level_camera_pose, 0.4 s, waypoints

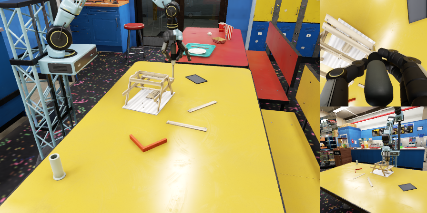R 75 484 1457, 4 100 1, 99 -4 15, 24, tips 0 -22 175, 30 18 177, 0 25 178, -30 95 177. Base. Camera 729, 0 49 87, 100 1 0
R519621614504600501599496515024t500500500i500500500m500500500r500500500 B500500500

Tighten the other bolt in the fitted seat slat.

R518621615504600500597496477009t500523490i500481492m500478492
